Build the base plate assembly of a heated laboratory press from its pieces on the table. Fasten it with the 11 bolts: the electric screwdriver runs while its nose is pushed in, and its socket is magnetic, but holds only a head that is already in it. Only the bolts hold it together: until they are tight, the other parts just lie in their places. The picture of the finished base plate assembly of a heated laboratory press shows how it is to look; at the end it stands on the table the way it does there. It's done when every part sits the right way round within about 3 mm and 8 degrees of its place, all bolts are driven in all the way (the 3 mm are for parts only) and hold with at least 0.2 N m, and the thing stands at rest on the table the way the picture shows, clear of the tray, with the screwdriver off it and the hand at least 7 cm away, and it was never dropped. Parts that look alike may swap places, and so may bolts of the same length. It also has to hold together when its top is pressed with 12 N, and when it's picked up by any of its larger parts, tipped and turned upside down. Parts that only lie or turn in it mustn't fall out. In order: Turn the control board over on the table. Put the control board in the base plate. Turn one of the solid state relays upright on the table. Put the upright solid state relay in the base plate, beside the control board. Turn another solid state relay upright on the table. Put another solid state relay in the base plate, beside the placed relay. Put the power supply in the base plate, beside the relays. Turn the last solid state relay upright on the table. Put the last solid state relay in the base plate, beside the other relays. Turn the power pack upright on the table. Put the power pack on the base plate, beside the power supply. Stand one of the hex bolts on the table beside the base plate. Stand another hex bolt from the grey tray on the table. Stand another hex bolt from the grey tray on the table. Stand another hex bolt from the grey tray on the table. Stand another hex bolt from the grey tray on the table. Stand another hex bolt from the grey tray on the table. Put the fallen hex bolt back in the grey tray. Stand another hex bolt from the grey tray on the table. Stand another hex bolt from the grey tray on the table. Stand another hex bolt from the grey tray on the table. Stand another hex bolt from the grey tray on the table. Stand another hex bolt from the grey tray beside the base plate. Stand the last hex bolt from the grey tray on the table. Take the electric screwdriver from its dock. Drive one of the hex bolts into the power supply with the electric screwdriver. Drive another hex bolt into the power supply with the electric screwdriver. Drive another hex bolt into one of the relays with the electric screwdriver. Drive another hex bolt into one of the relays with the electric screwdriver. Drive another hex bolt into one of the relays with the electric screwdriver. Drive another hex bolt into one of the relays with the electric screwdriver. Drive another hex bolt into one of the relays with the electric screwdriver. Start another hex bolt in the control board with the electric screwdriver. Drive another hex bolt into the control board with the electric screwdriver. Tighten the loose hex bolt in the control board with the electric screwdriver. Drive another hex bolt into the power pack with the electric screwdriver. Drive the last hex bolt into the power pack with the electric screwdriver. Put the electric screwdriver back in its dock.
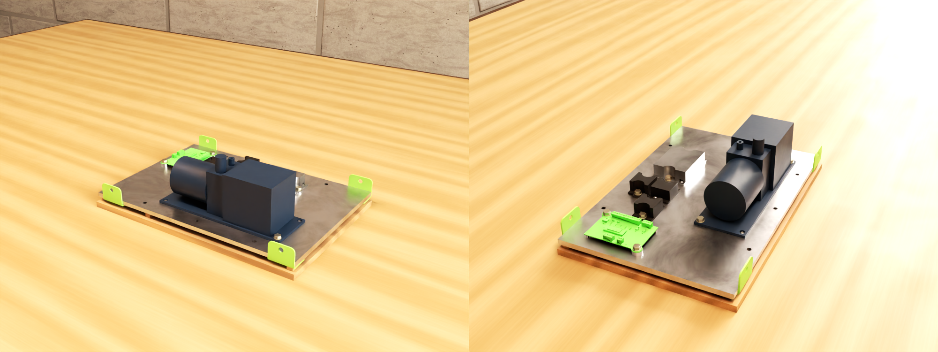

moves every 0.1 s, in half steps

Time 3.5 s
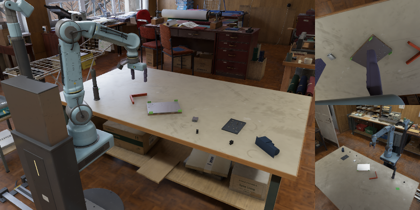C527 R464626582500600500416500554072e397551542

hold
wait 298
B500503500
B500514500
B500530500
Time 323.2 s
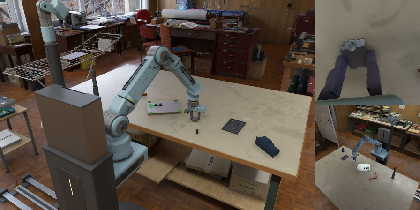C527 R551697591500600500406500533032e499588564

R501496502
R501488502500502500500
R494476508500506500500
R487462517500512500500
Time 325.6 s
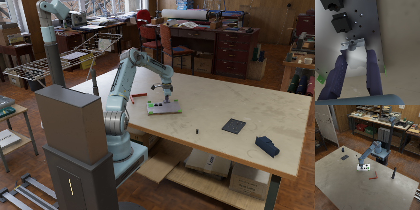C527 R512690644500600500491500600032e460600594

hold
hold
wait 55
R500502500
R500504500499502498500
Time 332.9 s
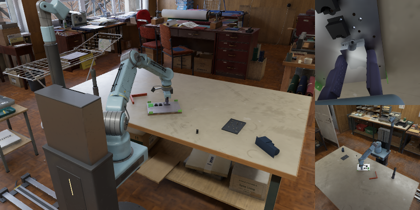C527 R512694644501600500492500600032e461602595

hold
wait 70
R502500499500500500515
R502500499500500500507
hold
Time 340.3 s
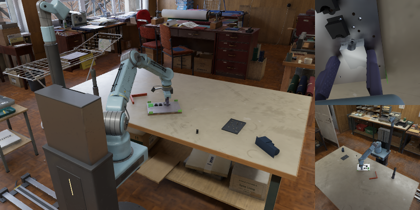C527 R513694644501600500491500600040e461602595

hold
R500500500
R500498500
R501492502
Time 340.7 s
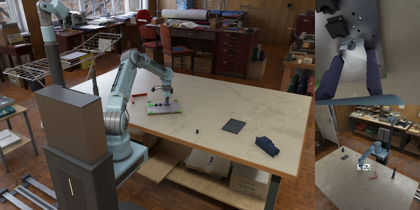C527 R513693644501600500491500600039e461602595

R499476503
R499466503
R499466503
R500476500
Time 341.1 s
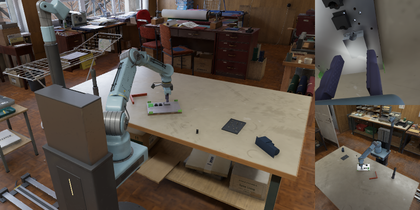C527 R513687645501600500492500600039e460600594

R500486500
hold
hold
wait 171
R501500497500502500503
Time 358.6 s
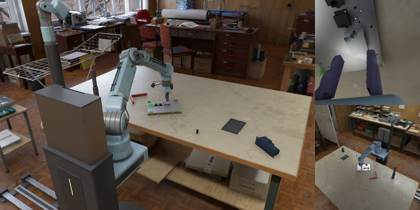C527 R513686645501600500492500600039e460599593

R507500489499502503503
R513500476498502507495
R522502456499504515500
R530502436500506519496
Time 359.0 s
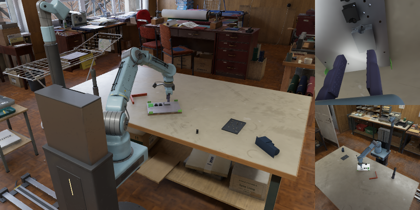C527 R515686639495600499494501600034e464597591

R539500424499508522500
R537502421498508524500
R539502420501508525500
R541500419501508525497
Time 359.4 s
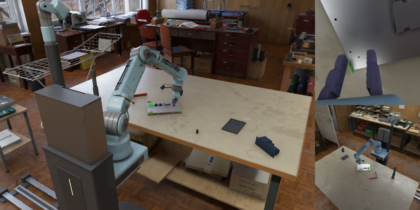C527 R524686622477597500500500600032e477593584

R543500419500506523500
R540502422500506523500
R542500421501508525500
R543500423500508523497
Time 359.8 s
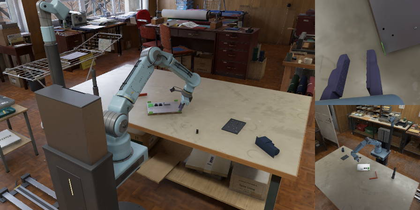C527 R533686605460592502505500600029e492593575

R542502421502508523500e561514463
R541502419502508525497
R540502422502508525500
R541500419502508525500
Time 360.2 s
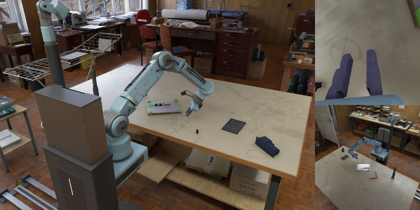C527 R541686589446584506511500599024e506597566

R540502422502508525500
R541504424502508523500
R540506422504506522500
R540506422504506524503
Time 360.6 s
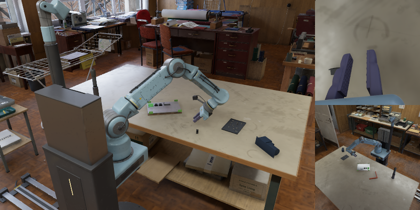C527 R551687570431572512517500599024e520603553

R539512426504508524500
R537516436505508520495
R527514452503504514500
R517510471501502508500
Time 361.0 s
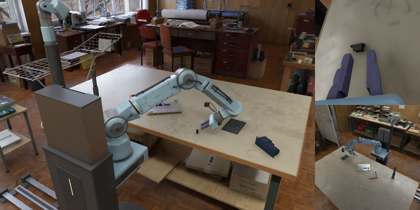C527 R559690556422560518522500598022e531613541

R506506487
R501504496501500502500
hold
R500500500
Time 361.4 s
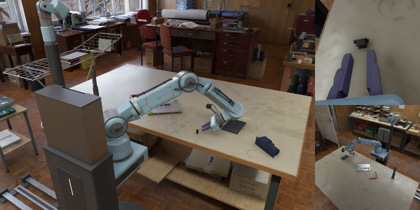C527 R559691554421559518522500597023e533614539

hold
hold
hold
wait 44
R496504501
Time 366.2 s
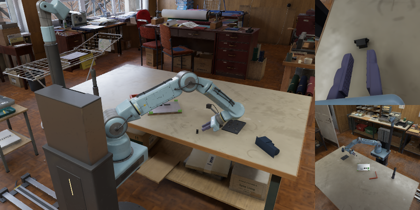C527 R559691554421559518522500597023e533614539

R492510503
R486516503
R484518502499500498500
R482518502
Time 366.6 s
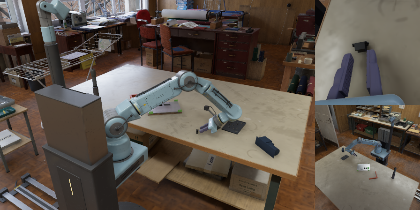C527 R556694555421559518522500597023e532614541

R482516504
R486512503
R492506503
hold
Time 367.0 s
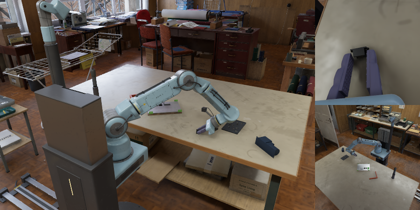C527 R554696555421559518522500597023e531614543

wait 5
R500500500500500500503
R499500498
R499500498500500500495
R499500496
